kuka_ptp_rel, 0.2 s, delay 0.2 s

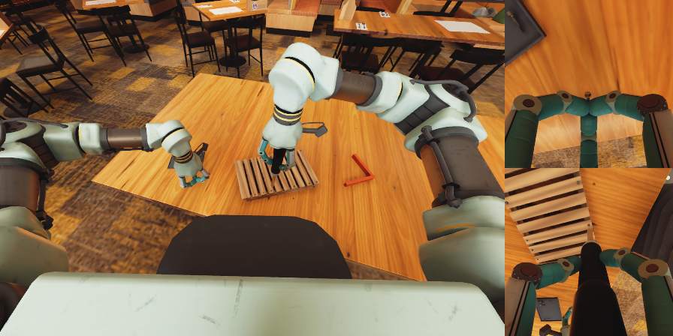R joints 88 24 -77 117 -129 124 79, 403 -60 217, -1 3 -100, -87 50 3, 22, tips 0 -17 145, 23 9 146, -13 9 146. L joints 82 47 -104 113 -129 89 -48, 439 228 34, 0 0 -100, -1 -100 0, 0, tips 0 8 132, 6 -4 132, -7 -4 132. Torso joints 333. Base. Camera 100 3 598, 58 1 -81, 2 -100 0

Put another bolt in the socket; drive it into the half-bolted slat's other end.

R: PTP_REL {A1 2.35, A2 -0.37, A3 0.98, A4 -1.05, A5 1.77, A6 1.38, A7 -0.93}
R: GRIP(7.0)
L: PTP_REL {A1 2.38, A2 0.41, A3 0.65, A4 1.24, A5 1.47, A6 1.72, A7 -0.77}
